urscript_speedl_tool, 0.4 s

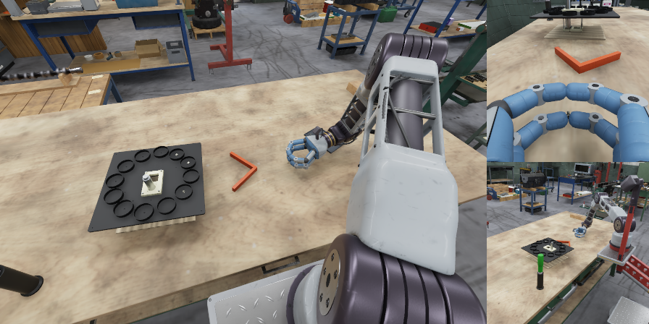R 170 572 527, -89 30 -34, -36 1 93, 0, tips 19 -8 130, 18 5 130, -18 8 131, -18 -8 131. Base. Head -16 48. Camera 614, 0 74 67, 100 0 0

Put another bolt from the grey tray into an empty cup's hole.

speedl(in_tool([0.142, 0.048, 0.106, 0.36, -0.42, -0.14]), a=5)
rq_move(255)
set_thumb([0.000, 0.000, 0.000])
set_index([0.000, 0.000, 0.000])
set_middle([0.000, 0.000, 0.000])
set_ring([0.000, 0.000, 0.000])
set_base([0.000, 0.000, 0.000])
set_head([0.00, 0.00])
